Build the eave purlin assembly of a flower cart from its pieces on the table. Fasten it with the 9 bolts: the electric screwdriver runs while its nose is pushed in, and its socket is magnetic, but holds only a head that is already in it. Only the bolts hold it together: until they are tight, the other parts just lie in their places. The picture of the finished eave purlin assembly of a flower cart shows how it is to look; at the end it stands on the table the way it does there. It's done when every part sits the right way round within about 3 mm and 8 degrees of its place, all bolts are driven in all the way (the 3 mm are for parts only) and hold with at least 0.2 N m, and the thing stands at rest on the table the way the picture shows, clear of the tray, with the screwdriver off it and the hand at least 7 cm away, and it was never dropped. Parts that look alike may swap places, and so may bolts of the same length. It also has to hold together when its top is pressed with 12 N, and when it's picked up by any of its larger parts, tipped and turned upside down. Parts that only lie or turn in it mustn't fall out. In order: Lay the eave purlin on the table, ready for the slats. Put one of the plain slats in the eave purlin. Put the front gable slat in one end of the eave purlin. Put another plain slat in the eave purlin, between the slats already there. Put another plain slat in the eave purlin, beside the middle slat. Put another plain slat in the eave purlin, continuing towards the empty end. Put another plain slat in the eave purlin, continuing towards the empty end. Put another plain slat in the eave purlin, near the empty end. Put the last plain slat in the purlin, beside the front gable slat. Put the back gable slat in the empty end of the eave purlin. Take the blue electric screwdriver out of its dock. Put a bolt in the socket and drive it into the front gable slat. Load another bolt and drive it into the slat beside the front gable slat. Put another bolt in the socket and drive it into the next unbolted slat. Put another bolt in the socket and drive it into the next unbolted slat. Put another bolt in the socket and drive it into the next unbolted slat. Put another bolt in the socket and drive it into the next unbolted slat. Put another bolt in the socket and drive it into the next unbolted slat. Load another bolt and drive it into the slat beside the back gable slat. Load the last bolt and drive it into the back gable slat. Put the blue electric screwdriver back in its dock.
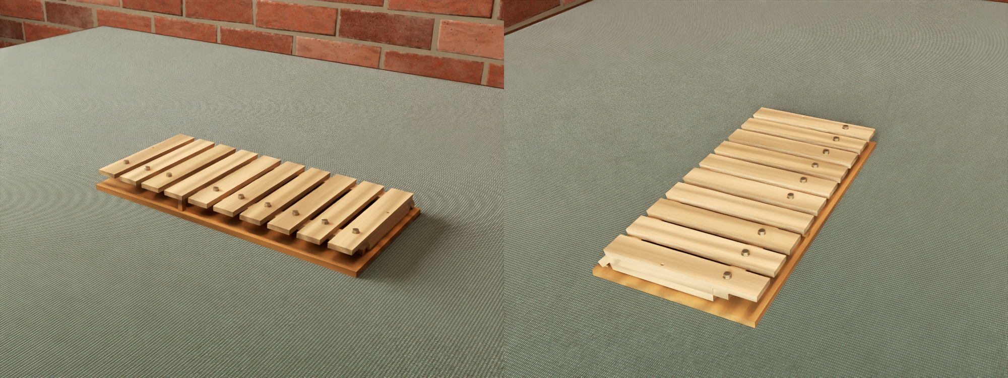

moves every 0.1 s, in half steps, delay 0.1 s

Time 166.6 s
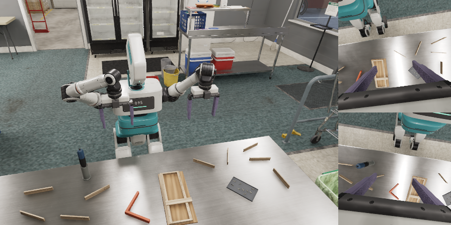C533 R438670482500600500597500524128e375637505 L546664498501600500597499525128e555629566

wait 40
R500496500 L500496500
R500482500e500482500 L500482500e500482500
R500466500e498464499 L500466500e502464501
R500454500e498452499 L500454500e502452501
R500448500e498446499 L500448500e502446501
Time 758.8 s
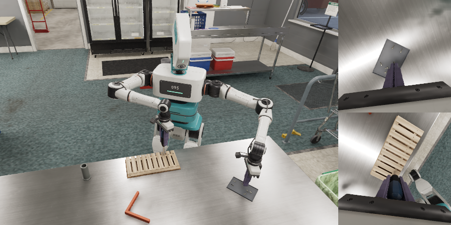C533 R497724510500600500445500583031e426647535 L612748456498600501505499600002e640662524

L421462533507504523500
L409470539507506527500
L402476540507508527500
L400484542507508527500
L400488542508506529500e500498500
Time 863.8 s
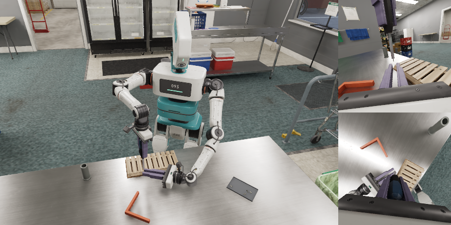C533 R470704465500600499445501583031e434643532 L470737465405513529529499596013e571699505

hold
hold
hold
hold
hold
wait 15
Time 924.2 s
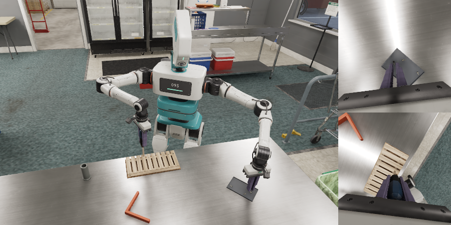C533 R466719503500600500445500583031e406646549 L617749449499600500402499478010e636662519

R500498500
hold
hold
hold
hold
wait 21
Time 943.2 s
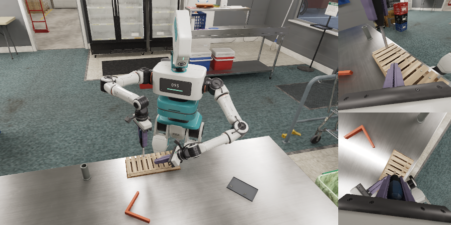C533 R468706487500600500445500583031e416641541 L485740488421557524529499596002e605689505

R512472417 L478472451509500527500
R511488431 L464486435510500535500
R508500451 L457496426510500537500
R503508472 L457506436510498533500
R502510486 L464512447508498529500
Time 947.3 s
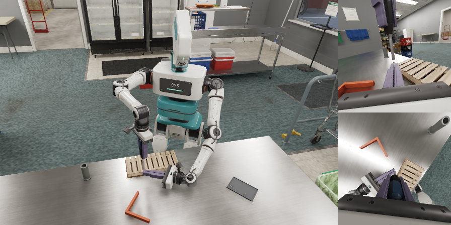C533 R471706465500600499445500583031e434643531 L470737464405513529529499596002e567699506

R500506500
R502504500
R500502500
hold
hold
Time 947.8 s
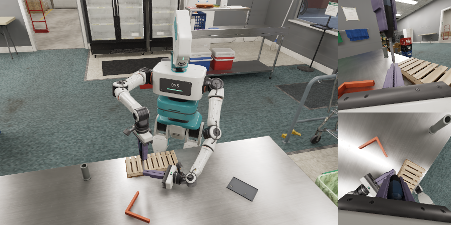C533 R470708465500600499445500583031e434644531 L470737464405513529529499596002e567699506

hold
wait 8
R502504500
R500508500
R500510500 L498496500502500502500
R500510500
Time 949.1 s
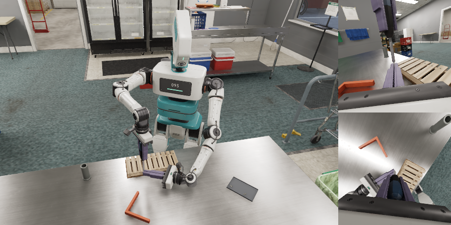C533 R470708465500600499445500583031e434644531 L470738464405513529529499596002e567699506

R500510502
R502512502
R502514502
R500514502
R500512502
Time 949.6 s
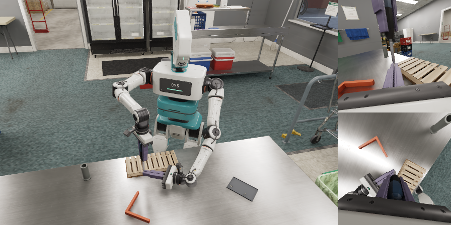C533 R470710465500600499445501583031e434645531 L470738464405513529529499596002e566699506

hold
R500504502
R500496502
R500496502
hold
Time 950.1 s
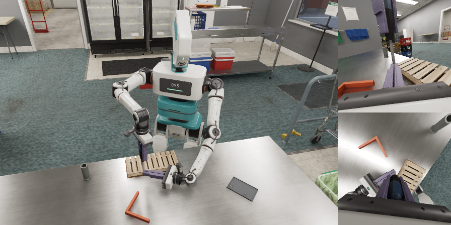C533 R470709465500600499445501583031e434644531 L470737464405513529530499596002e566699506

L502500500
hold
hold
R500502502
hold
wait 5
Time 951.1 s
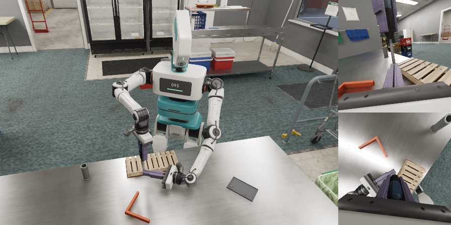C533 R470709465500600499445501583031e434644531 L470737464405513529529499596002e566699506

hold
L500496500500500500514
L500498500500500500512
hold
hold
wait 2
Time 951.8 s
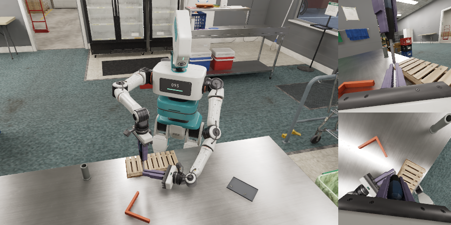C533 R470709465500600500445500583031e434645531 L470737464405513529529499596014e567699506

hold
hold
hold
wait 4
R500494500
R500490500
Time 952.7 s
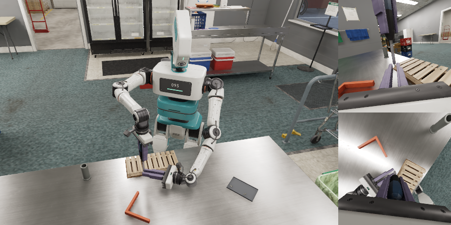C533 R470709465500600499445500583031e434645531 L470737464405513529529499596014e567699506

R500484500
R500478500
R500478500
R500482500
R500490500
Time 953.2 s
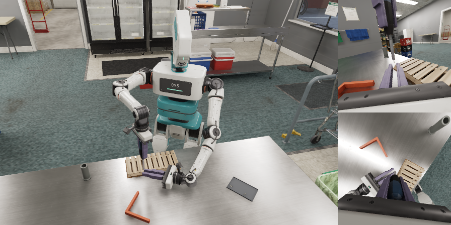C533 R470705465500600499445500583031e434643531 L470737464405513529529499596014e567699506

hold
hold
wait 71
R500496504 L502500500
R497494512 L508500497
R491494523 L517498496
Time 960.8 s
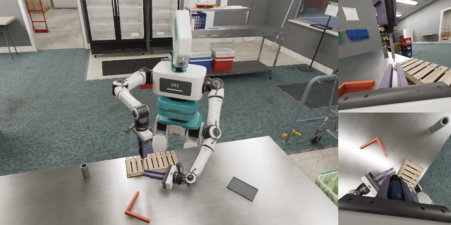C533 R470704466500600499445500583031e434642531 L470737464405513529529499596014e567699506

R487498543 L527492493
R481502560 L535488492502498498500
R474506577 L544482489509496493500
R469512587 L550478488518494486500
R469520589e429502552 L556476491529492477500
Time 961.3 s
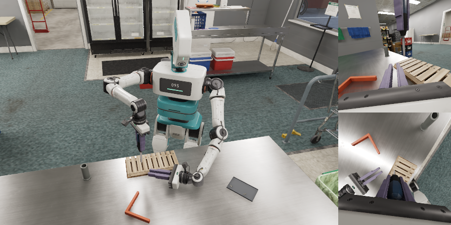C533 R465706481500600498445501583031e420642539 L479734462405515528527493596014e576699506

R472528583 L559480493538488470500
R477532570 L567484492545486465500
R483534554 L574490491551484462500
R488530533 L576492489551482462500
R494526517 L576498489549480462500
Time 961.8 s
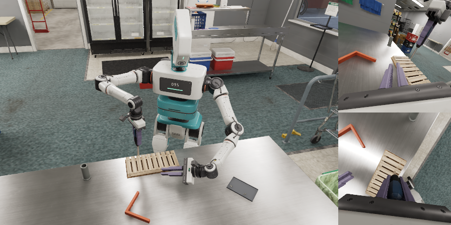C533 R459713499500600499445501583031e404644551 L496730460409532525509455589014e598691505

R499520508 L576500487547476463500
R500516502 L576502487547472463500
R500510500 L578506489545468463500
R500504500 L578506489543464463500
L578508489541462465500
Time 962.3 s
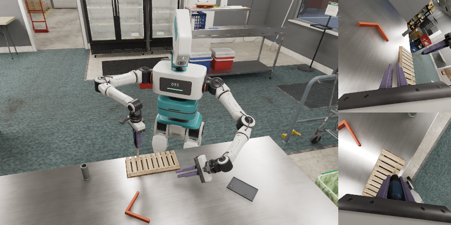C533 R458719501500600499445500583031e403647552 L519731456419554521463424553014e612680505

L578508489541462465500
L580508490541462465500
L580508490539460464500
L580510490536458466500
L578508489532456466500
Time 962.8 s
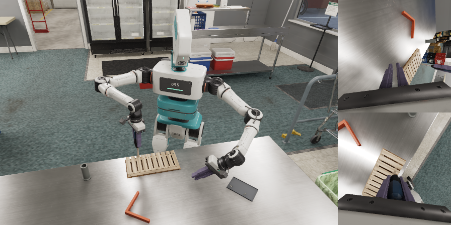C533 R458719501500600499445500583031e403647552 L541733454433572517427431504014e621670507

L578508487528452467500
L580506490526448469500
L582506490526446469500
L580506490524448469500
L580506490524448469500
